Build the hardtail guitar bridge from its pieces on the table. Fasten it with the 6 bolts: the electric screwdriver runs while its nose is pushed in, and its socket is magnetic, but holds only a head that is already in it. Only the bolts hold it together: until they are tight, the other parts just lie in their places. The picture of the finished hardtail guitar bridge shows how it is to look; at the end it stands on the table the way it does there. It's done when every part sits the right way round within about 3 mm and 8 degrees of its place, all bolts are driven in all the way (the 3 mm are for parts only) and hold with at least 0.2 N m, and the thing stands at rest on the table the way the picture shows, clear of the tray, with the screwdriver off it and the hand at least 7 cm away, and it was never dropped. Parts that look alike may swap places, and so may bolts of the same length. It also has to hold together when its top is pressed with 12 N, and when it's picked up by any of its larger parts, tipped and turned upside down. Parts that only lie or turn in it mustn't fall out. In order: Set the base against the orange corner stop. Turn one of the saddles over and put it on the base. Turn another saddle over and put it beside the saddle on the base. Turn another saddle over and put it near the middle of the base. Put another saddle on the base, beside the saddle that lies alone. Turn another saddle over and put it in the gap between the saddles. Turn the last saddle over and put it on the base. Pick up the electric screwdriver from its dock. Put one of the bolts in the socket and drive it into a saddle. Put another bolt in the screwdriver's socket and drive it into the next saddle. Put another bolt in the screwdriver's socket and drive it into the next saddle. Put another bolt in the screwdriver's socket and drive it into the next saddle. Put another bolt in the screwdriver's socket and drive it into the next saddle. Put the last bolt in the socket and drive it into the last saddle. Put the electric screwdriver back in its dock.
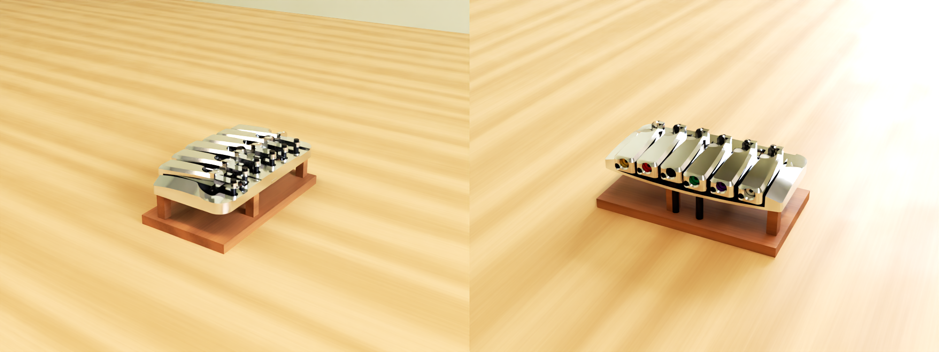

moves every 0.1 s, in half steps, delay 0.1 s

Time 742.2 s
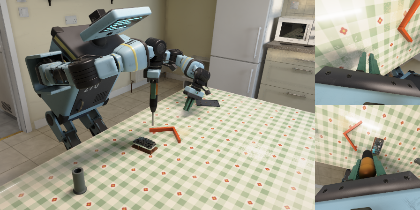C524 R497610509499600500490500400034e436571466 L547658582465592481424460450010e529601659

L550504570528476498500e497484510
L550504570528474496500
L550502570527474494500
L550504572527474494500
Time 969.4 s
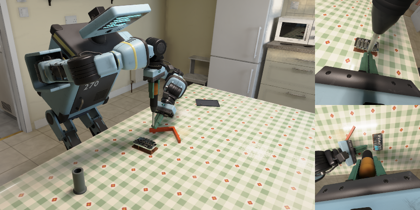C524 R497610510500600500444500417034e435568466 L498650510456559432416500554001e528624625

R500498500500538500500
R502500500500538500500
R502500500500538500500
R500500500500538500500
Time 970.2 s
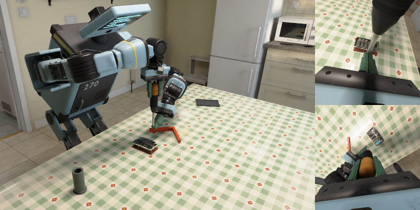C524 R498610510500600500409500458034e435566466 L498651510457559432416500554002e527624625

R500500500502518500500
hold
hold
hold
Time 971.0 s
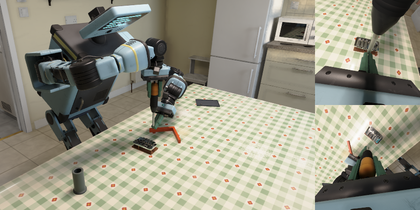C524 R498610510500600500405500469034e437572466 L498651510457559432416500554002e528624625

R498494502e496488501
Le500500500
R500496502
hold
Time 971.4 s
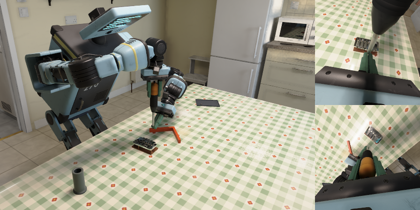C524 R497610510500600500405500469034e436569466 L498650510457559432416501554002e528624625

hold
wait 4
R500494502
hold
hold
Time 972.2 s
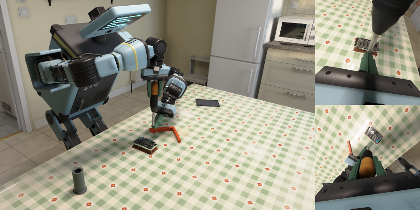C524 R497610510500600500405500469034e436570466 L498650510456559432416500554002e528624625

hold
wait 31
L498504500502500500540
L498504500502500500540
L500504498500500500540
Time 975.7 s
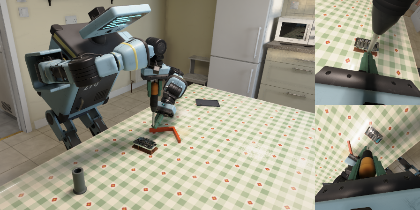C524 R498609510500600501405500469034e436570466 L498651510456559432416500554023e528624625

L500500498500500500540
L500500500500500500540
L500500500500500500540
L500500502500500500540
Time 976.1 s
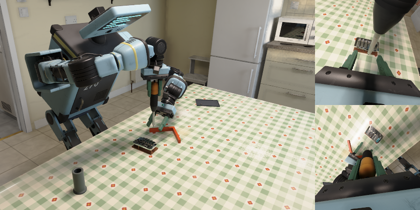C524 R498609510500600501405500469034e436570466 L498651510456559432416500554079e528624625

L498498500500500500538
L500500500
L500500500
hold
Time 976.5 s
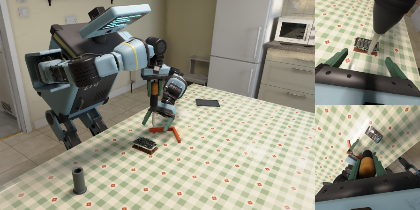C524 R497609510500600501405500469034e436570466 L498651510456559432416500554110e528624625

hold
R498498498
R493500493500496500500 L500502500
R488502490500490500500 L500504500
R488502488500482500500 L500508498
R488502488500474500500 L497510496
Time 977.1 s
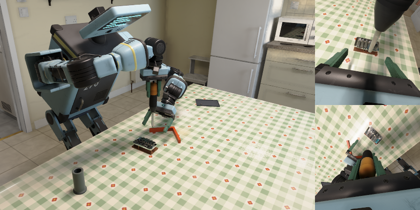C524 R496610508500600501407500462034e434571464 L498652510456559432416500554110e527625624

R486502488500468500500 L495510491
R486502486500466500500 L490508485498500500500
R486502486500464500500 L487506480496500503500
R486504488500464500500 L484506476496500503500
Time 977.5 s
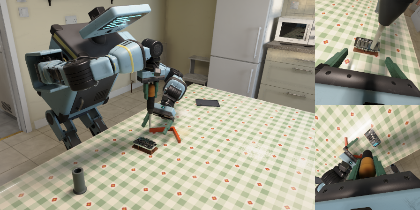C524 R493611505500600501420500440034e432572461 L496653507456558431416500554110e526626622

R486504488500464500500 L484506472496500503500
R486502486500464500500e482492488 L481506468494500503500
R486502486500464500500e480484489 L481508468494500503500
R486502486500464500500 L480508471494500503500
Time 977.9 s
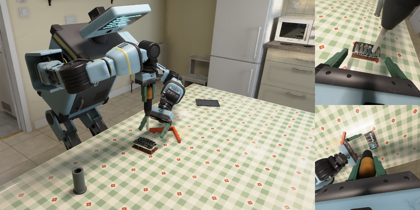C524 R490612502500600501437500423034e428572458 L493655501455555430416500554110e524629616

R486504488500464500500 L482510472494498503500
R486506488500464500500 L484514476494498503500
R486506486500464498500 L489516481496500503500
R486506486500464500500 L492516489
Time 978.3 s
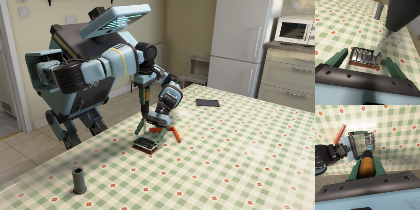C524 R487614499500600500460500408034e425574456 L489657496454551427416501554110e522633612

R486506486500464500500 L495516495
R488508490500468500500 L495514497
R488516490500474500500 L497512496
R491522493500482500500 L500510498
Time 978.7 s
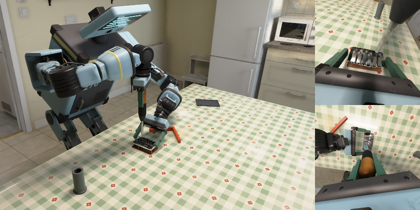C524 R485616497500600500484500401034e422576453 L488661494454551427416500554110e520634611

R495522497500492500500 L500508500
R500518500
hold
L500500500
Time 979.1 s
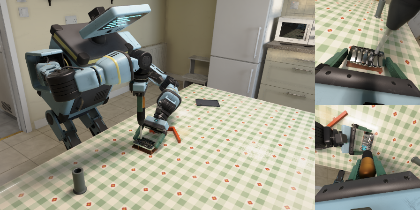C524 R484621496500600500490500400034e422579452 L488662494454551427416500554110e520635611

L500500500500500500489
hold
hold
hold
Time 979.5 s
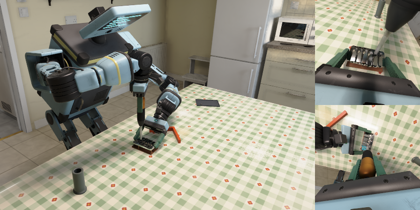C524 R484621496500600500490500401034e422579452 L488662494454551427416501554104e520635611

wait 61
R500500500
R500502500
R498502502
R498502502
R500502500
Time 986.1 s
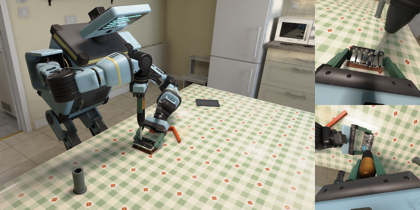C524 R484621496500600500490500401034e422579452 L488662494454551427416501554104e520635611

R500498500
hold
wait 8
R502498498
hold
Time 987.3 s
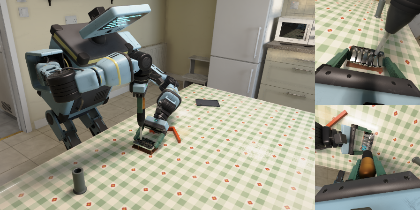C524 R484621496500600500490500401034e422579452 L488662494454551427416501554104e520635611

R502498498
R502498498
R502498500
R500500502
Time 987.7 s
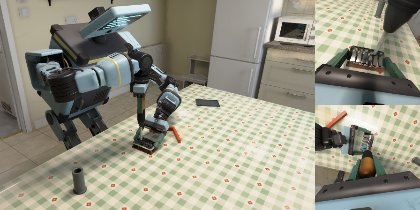C524 R485621496500600500490500401034e422579452 L488662494454551427416501554104e520635611

hold
R498500502
hold
R498498500
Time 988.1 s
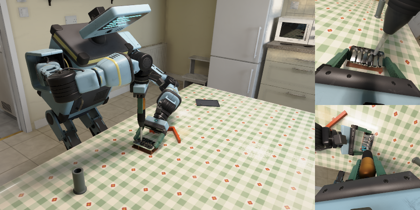C524 R484622496500600500490500401034e422579452 L488662494454551427416501554104e520635611

R498498498
hold
R500500498
R502500500
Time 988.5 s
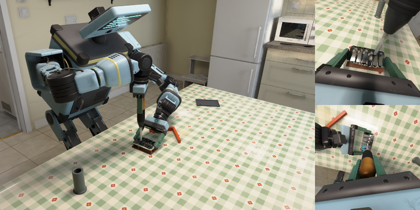C524 R484622496500600500490500401034e421579452 L488662494454551427416501554104e520635611

hold
R500500502
R500500500
R500500498
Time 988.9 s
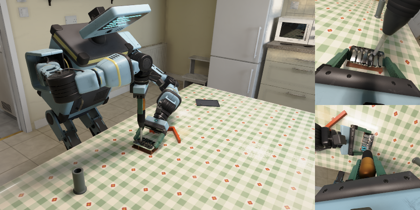C524 R484623496500600500490500401034e422580452 L488662494454551427416501554104e520635611

hold
R502500498
hold
hold
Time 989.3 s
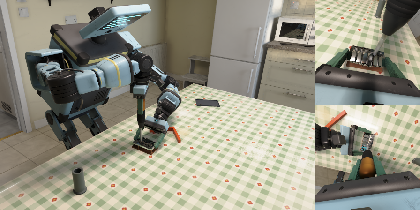C524 R484623495499600501490501401034e422580452 L488662494454551427416501554104e520635611

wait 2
R498498500
hold
R498498500
R498500500
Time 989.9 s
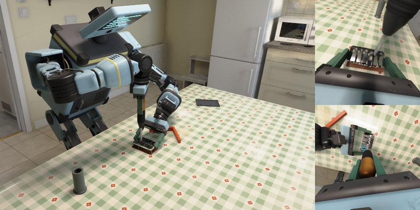C524 R484623495500600501490501401034e421580452 L488662494454551427416501554104e520635611

hold
R498498500
hold
R500500500
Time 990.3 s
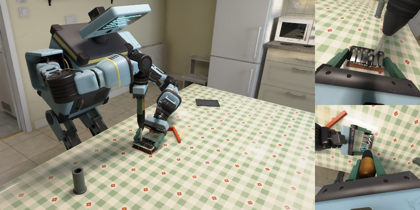C524 R484623496501600501490501401034e421580452 L488662494454551427416501554104e520635611

R502500500
R502498500
hold
hold
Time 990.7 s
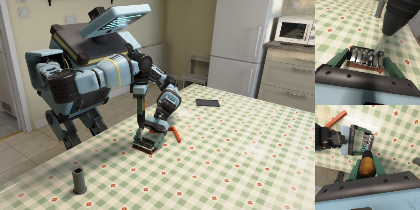C524 R484623496500600501490501401034e422580452 L488662494454551427416501554104e520635611

hold
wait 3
Re517582508
hold
R500504498
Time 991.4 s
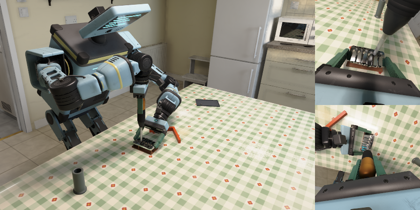C524 R484622496500600501490501401034e424590453 L488662494454551427416501554104e520634611

hold
R498502500
R498506500
R498508500
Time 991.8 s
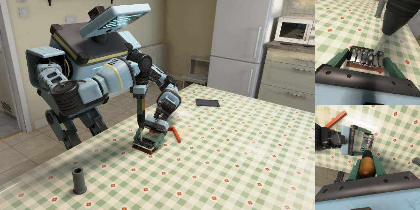C524 R484623495501600500490500401034e423590453 L488662494454551427416501554104e520634611

R500508500
hold
R500508500
hold
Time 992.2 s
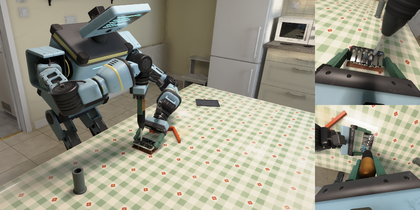C524 R484623495501600500490500401034e423591453 L488662494454551427416501554104e520634611

R500508500
R500508500
hold
R498508500
